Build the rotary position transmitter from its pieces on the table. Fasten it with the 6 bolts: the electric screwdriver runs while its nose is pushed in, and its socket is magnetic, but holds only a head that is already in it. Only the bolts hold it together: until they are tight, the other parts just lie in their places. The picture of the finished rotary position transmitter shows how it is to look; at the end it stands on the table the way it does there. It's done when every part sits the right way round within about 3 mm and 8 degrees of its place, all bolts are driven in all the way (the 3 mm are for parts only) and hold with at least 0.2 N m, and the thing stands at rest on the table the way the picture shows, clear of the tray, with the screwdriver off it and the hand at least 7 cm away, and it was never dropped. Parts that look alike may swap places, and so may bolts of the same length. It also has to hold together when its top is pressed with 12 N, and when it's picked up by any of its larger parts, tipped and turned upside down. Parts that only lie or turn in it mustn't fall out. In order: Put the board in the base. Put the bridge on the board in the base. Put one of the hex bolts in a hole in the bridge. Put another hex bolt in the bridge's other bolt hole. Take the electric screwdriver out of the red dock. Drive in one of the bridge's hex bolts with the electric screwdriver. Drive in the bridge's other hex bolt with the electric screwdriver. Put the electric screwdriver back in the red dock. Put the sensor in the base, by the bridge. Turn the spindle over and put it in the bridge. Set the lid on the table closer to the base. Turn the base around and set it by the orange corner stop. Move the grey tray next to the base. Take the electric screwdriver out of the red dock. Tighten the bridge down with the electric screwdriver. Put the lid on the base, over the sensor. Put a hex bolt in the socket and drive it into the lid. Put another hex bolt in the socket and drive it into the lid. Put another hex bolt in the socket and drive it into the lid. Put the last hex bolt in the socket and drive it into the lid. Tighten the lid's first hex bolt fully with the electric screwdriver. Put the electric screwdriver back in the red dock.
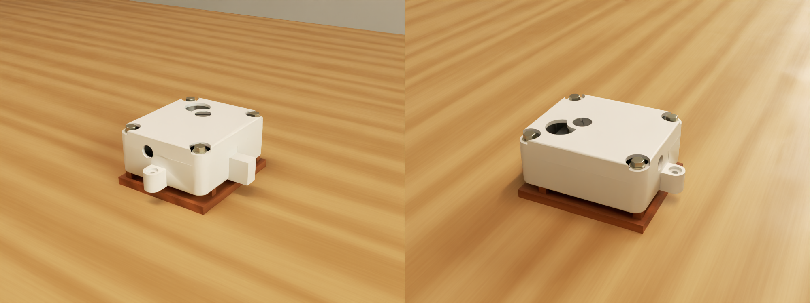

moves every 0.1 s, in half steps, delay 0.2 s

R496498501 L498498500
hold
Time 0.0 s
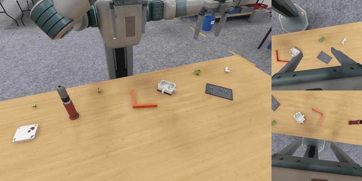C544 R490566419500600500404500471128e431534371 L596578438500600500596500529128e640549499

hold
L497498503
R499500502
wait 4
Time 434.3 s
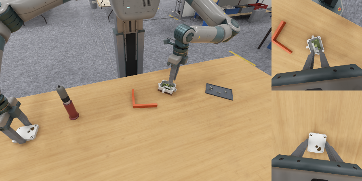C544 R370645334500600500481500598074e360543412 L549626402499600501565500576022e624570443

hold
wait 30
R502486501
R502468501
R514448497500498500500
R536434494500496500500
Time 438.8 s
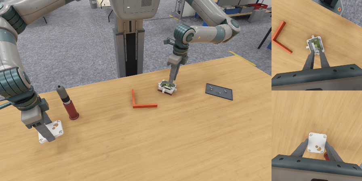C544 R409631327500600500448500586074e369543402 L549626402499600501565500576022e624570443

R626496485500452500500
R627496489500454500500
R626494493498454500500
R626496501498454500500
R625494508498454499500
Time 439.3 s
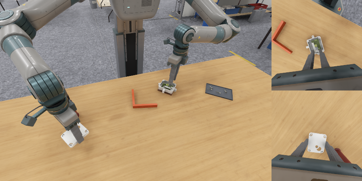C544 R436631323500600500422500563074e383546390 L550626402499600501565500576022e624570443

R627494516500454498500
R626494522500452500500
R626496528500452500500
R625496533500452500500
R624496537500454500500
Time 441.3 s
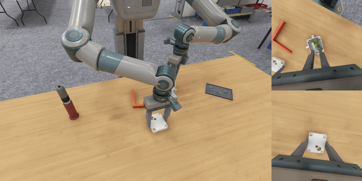C544 R521641342501600500404501471074e443557375 L550626402498600501565500576022e624570443

hold
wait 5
R500500502500500502500
R500502502
R500504502
hold
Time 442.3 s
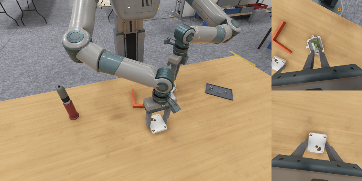C544 R521643342500600500404500471074e443558375 L550626402498600501565500576022e624570443

R499502502
R499502502
hold
R498502500
R500502500
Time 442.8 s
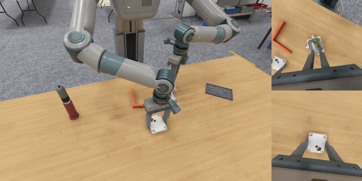C544 R521644342500600500404500471074e444559375 L550626402498600501565500576022e624570443

R500502502
R500502502
R499502502
R499504502
R499504502500500500500
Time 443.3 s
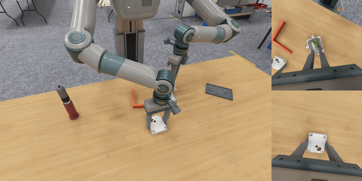C544 R521645342500600500404500471074e444559375 L550626402498600501565500576022e624570443

R499498502
hold
hold
hold
hold
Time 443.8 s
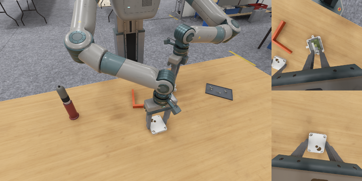C544 R521645342499600500404499471074e445559375 L550627402498600501565500576022e624570443

hold
hold
hold
R499498502500500500519
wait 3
R500496502
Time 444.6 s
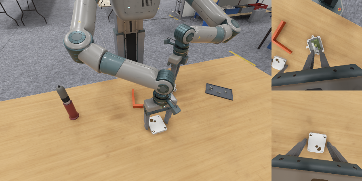C544 R521645342500600500404500471093e444559375 L550626402498600501565500576022e624570443

R500486500
R500472500
R500456500
R500446500
R500442500
R500446500
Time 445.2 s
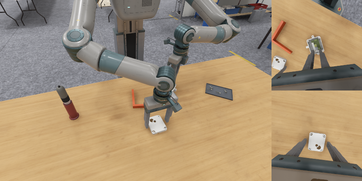C544 R521640342500600500404500471093e444557375 L550626402498600501565500576022e624570443

R498464500
hold
hold
R499496502
hold
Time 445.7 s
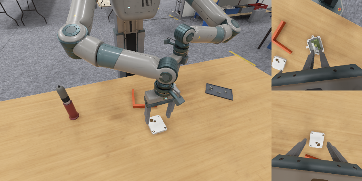C544 R521633341500600500404500471093e442553373 L550626402498600501565500576022e624570443

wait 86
R500498502500500500469 L500498502500500500540
R496482501500502500500 L504494499500494500540
R490462502500504500500 L509490496498484499540
R470440505500514502500 L511494493498478499540
R448430508503526503500 L509504496498476499536
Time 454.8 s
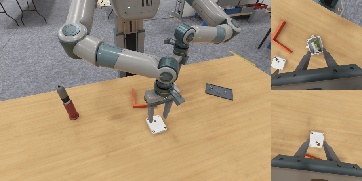C544 R521632342500600500404500471061e442552373 L550626402498600501564500577055e624570443

R430430510506544507500 L505510497500482498500
R420438508507558511500 L504508499
R418450509507568513500
R417458507506574515500
R417462507506576517500
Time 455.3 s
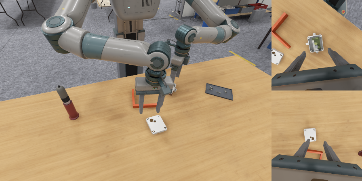C544 R509618343496600503400496498062e433546372 L552627401499600500553500585100e624572444

R417466507504576518500
R418468511505574519500
R416466511503574520500
R414466512501574520500e457468502
R414464510499574523500e457456502
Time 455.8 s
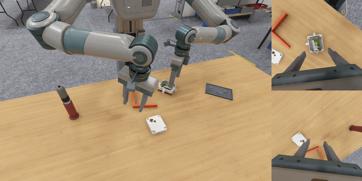C544 R491611344488599511415484550062e423543372 L552627401500600500553500585100e624572444

R416464509497574523500e459442499
R418462509498574525500e463444500
R418462509496574526500e464440502
R416462509494574526500e464444504
R414462510492572529500e463440507
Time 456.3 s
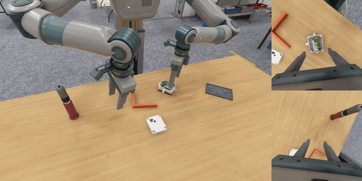C544 R474604346480596519457474586062e413534373 L552627401500600500553500585100e624572444

R412466512492572529500e465446508
R414466512491572531500e467444510
R416466511489570531500
R416468511489570533500e474450510
R416466511487568534500e474452512 Le501504498
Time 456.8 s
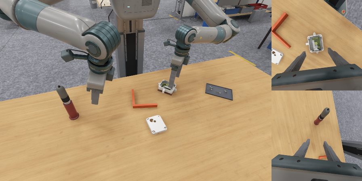C544 R455597347472592526513477596062e404521375 L552627401500600500553500585100e624571445

R414466508487564532500e473446515
R412468510486556530500e469452517
R411468513489544523500
R413474516492532518500
R427496521496520511500
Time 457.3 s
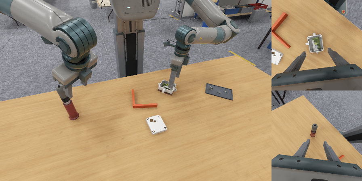C544 R437590349466588532559493581062e396511378 L552627401500600500553500585100e624572445

R443514521
R464526521
R477530518
R489522513
hold
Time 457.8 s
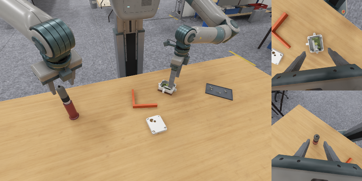C544 R424591352464587535568499573062e387509384 L552627401500600500553500585100e624571445

hold
hold
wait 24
L495508505
L490520509
L486532509
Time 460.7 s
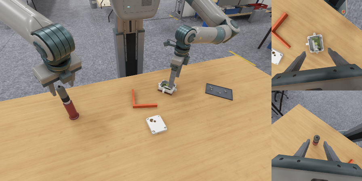C544 R423594353464587535568499573062e385511384 L552627401500600500553500585100e624571445

L486540509499500502500
L490540509
L494540508
L497532505
L499526504
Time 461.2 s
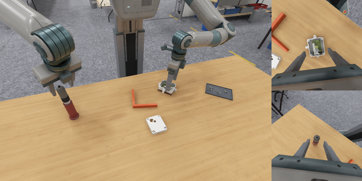C544 R422594353464587535568499573062e385511384 L549634402499600500553500585100e622575446

L500516502
hold
hold
hold
L500498502500498500460
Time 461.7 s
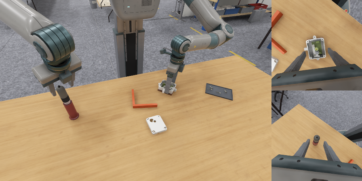C544 R423594353464587535568499573062e385511384 L549639403499600500553501585100e621578448

L500498502500498500460
L500498502500500500460
L500498502500500500490
L500498502500500500490
L500498502500500500490
hold
